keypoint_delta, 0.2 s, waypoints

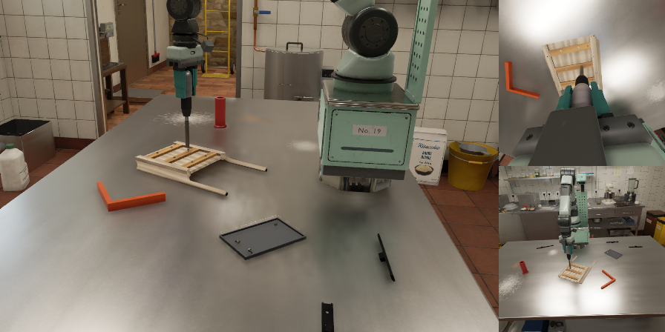R -166 264 1220, -1 100 1, 53 0 85, 34. Camera 469, 1 36 93, 100 -3 0

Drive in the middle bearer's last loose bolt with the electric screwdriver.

R501504499518500530483500472
